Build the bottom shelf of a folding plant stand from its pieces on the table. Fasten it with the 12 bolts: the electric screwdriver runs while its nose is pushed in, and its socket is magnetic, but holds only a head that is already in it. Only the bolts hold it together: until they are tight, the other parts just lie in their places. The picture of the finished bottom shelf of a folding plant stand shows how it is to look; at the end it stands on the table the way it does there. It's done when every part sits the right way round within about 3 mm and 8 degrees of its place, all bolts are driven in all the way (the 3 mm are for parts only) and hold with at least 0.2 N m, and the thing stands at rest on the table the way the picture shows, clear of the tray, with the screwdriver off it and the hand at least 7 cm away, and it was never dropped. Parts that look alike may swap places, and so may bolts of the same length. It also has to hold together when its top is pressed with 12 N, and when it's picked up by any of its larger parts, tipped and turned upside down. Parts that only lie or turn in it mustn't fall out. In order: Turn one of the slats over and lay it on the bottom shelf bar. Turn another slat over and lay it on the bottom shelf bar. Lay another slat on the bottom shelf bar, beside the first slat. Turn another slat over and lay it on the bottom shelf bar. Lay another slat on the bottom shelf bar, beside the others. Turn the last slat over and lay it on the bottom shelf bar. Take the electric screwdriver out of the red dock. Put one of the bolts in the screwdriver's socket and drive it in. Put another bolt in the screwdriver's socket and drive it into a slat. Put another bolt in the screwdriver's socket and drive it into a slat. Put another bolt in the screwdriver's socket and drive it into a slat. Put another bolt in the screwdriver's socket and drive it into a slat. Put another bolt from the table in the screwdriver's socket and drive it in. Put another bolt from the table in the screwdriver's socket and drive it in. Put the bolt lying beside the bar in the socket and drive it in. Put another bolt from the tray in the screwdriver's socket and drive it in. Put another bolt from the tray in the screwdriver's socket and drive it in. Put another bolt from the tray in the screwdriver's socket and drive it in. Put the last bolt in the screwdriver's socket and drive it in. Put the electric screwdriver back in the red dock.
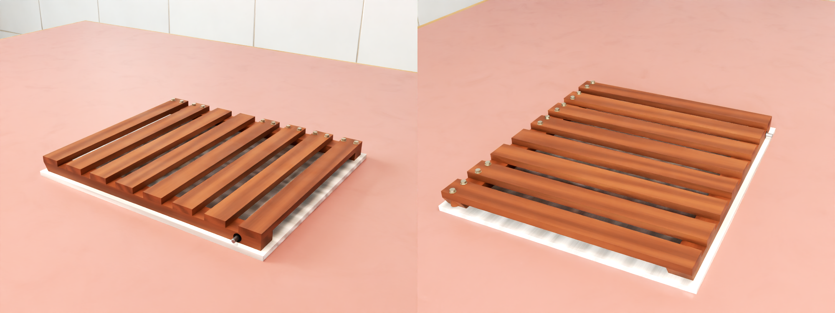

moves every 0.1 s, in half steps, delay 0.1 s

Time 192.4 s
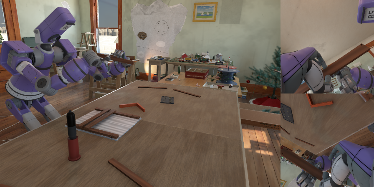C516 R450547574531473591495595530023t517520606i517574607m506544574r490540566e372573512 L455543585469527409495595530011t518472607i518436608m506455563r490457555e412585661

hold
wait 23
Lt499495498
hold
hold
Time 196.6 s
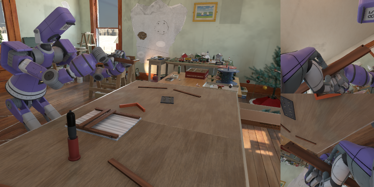C516 R458544585531474592493595529023t517520606i517574607m506544574r490540566e379565519 L455543585469527409495595530011t517472607i518436608m506455563r490457555e412585662

R503496510 Lt500495498
L500500500
hold
Rt500503500i500498500
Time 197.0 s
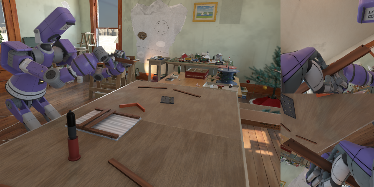C516 R459543588531474591493595529023t517520606i517574607m506544574r490540566e380564521 L455543585469527409495595530011t517472607i518436608m506455563r490457555e412585662

Rt500505500i500495500
hold
Ri500495500
Rt500502500i500495500
hold
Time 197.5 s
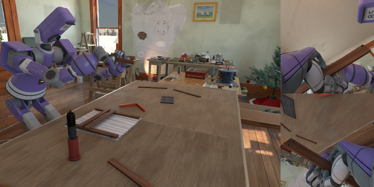C516 R459543588531474591493595529016t517525606i517569607m506544574r490540566e380564520 L455543585469527409495595530011t517472607i518436608m506455563r490457555e412585662

Rt501502500i501495500
Rt501500500i500495500
Rt500499500i500500501
Rt500501499i500499499m500500499r500500499
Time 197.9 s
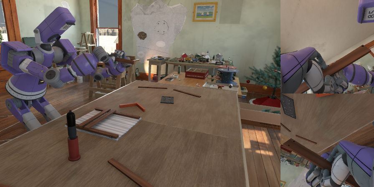C516 R459543588531474591493595529013t517526606i518564608m506544574r490540566e380564520 L455543585469527409495595530011t517472607i518436608m506455563r490457555e412585662

Rt500505499i501497498m500500497r500500497
Rt500506498i501495497
Rm500500497r500500497
Rt500506498i501493497m500500497r500500497 Lt501495497
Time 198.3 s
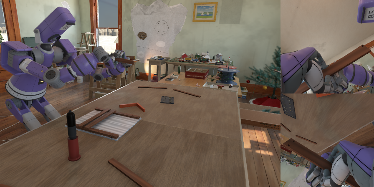C516 R459543588531474591493595529012t517527606i518564608m506544572r490540564e380564520 L455543585469527409495595530011t517472607i518436608m506455563r490457555e412585662

Rm500500497
Rm500500497r500500497
Rm500500497r500500497
Rm500500497
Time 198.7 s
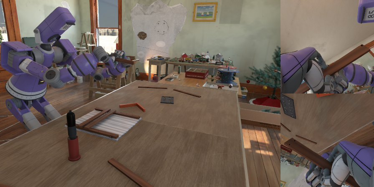C516 R459543588531474591493595529011t517528606i518564608m506544568r490540561e380564520 L455543585469527409495595530011t518472607i518436608m506455563r490457555e412585662

Rm500500497r500501497
Rm500500497
Lt500495498i501506497
Rm500501498r500501499 Lt500498499i501503499
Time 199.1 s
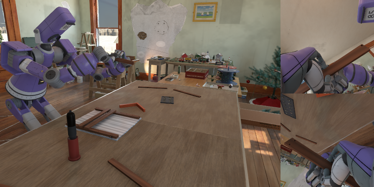C516 R459543588531474591493595529011t517528606i518564608m506544565r490541558e380564520 L455543585469527409495595530011t518472607i518436608m506455563r490457555e412585662

Lt500501500i500499500
R500500500r500501499
Rr500501499 Lt500502500i500498500
Lt500503500i500498500
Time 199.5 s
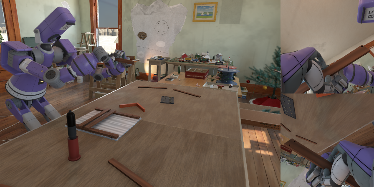C516 R459543588531474591493595529011t517528606i518564608m506545563r490542556e380564520 L455543585469527409495595530013t518473607i518435608m506455563r490457555e412585662

Lt499505501i499496500
Lt499507501i499493500m500501505r500502504
Lt499504499m500502507r500501505
Lm500502508r500500507
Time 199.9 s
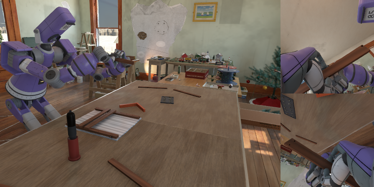C516 R459543588531474591493595529011t517528606i518564608m506545563r490543555e380564520 L455543585469527409495595530021t517479608i517429608m506456565r490458557e412585662

Lm500500506r500501506
L502500504m500499504r500501505
L503498510m500499503r500502503
L506494521
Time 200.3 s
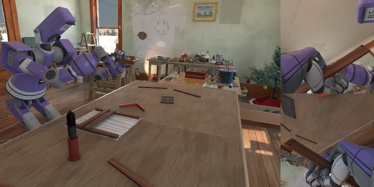C516 R459543588531474591493595529011t517528606i518564608m506545563r490543555e380564520 L455543585469527409495595530023t516480606i517427608m506457573r490459565e412585662

L510492531
L513488537
L513482541
R498504494496498498500 L513472539
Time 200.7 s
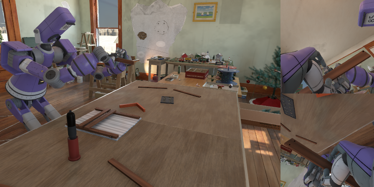C516 R459543588531474591493595529011t517528606i518564608m506545563r490543555e380564520 L458541592469527409495595530023t516480606i517427608m506456574r490460566e412583664

R495508486490494495500 L509462533e512482501
R492516473481490490500 L507450519
R489522463475486486500 L502440500
R487526459471484484500 L499436488
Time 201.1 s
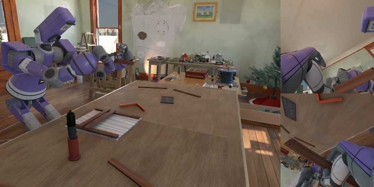C516 R457546584525482595497598519011t517528606i518564608m506545563r490543555e380562519 L459532598469527409495595530023t516480606i517427608m506456574r490460566e415579665

R485528459469484484500 L495436482
R485528459469482486500 L494432479
R485528459469482486500 L492432479
R485526461469484484500 L494434479
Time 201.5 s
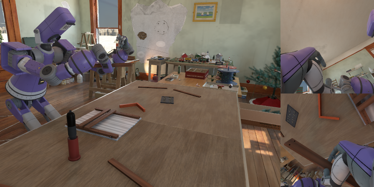C516 R454553575511501599507600498011t517528606i518564608m506545563r490543555e379558515 L458517594469527409495595530023t516480606i517427608m506456574r490460566e419572662

R485526459469484484500 L493430481
R487526459469484484500 L493432481
R487528459469484486500 L493434481
R487528459469482484500 L492436479e515456487
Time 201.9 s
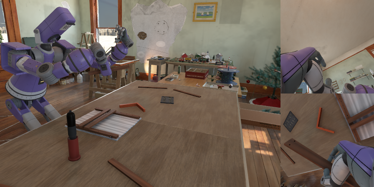C516 R451558567502520598519596480011t517528606i518564608m506545563r490543555e377555510 L457505590468527409495595530023t516480606i517427608m506456574r490460566e423564658

R487528461469484484500 L492438479
R487526461469484484500 L493446483
R485528459469484486500 L493454485
R487528461471484486500 L497466490
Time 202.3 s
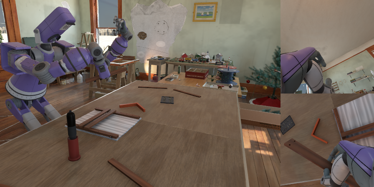C516 R447566557493545589536584460011t517528606i518564608m506545563r490543555e374553506 L455490586468527409495595530023t516480606i517427608m506456574r490460566e426555655

R487526461469484484500 L498478494
R487526461469484484500 L498488498
R485528461469482484500
R483530463469482486500
